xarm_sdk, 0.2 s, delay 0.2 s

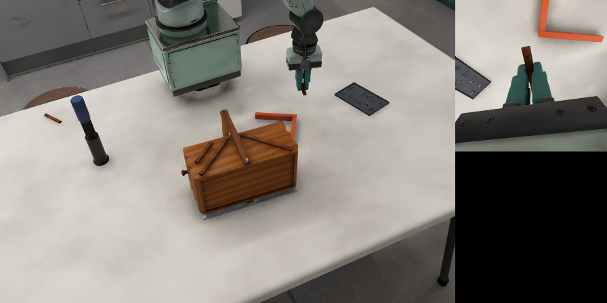R 303 236 111, 0 0 -100, -31 -95 0, 11. Camera 1240 -337 920, -67 22 -70, 39 92 -8
arm.set_servo_cartesian([303.2, 236.1, 111.4, 179.9, -0.1, -18.0])
arm.set_gripper_position(97)

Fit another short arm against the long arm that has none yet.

arm.set_servo_cartesian([372.4, 175.4, 144.7, 180.0, 0.1, -45.3])
arm.set_gripper_position(0)
